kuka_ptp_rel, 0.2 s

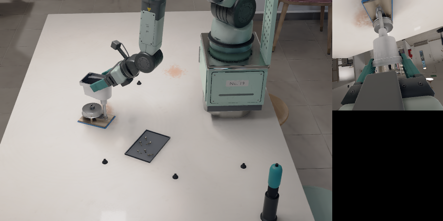R joints -37 45 -4 130 -120 51 -3, 460 89 169, 76 -33 -56, 41 91 0, 74. Camera 282 1589 1091, -3 -82 -57, -100 4 -1

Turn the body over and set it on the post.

PTP_REL {A1 0.12, A2 0.92, A3 0.13, A4 -0.09, A5 -0.56, A6 0.46, A7 0.91}
GRIP(64.4)
